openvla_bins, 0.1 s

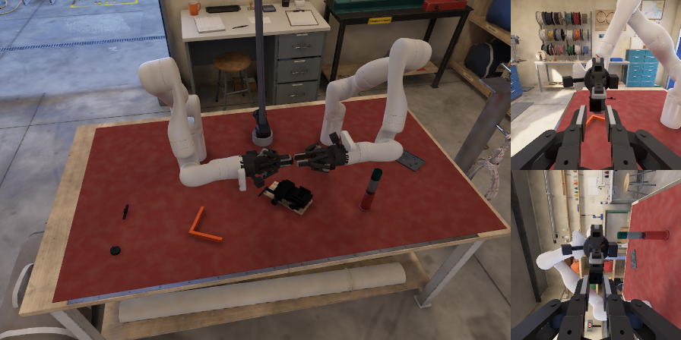R 94 -31 1128, 98 -13 12, 1 70 71, 16. L 160 -35 1133, -98 13 -12, -18 -70 69, 24. Camera 1093, 0 -70 -71

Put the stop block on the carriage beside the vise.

128 128 129 128 128 128 0 144 126 131 128 128 128 73
